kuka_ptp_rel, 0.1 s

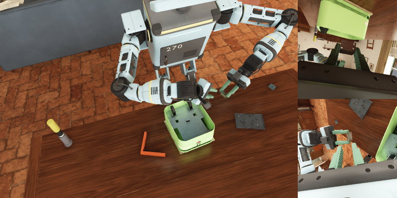R joints 96 27 -68 95 111 -69 -143, 466 25 1028, -23 73 -64, 30 -57 -76, 24. L joints 95 68 -98 129 83 -11 -15, 423 120 948, 35 -84 -41, 92 39 -1, 36. Torso joints 436. Base. Camera 1095 -323 1862, -64 5 -77, 23 97 -13

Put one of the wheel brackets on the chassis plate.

R: PTP_REL {A1 -0.47, A2 -0.02, A3 -0.18, A4 -0.19, A5 -0.06, A6 0.14, A7 -0.33}
L: PTP_REL {A1 -5.69, A2 -1.51, A3 5.43, A4 -0.98, A5 4.24, A6 1.56, A7 -6.71}
L: GRIP(0.0)
SET_torso({t1 2.4})
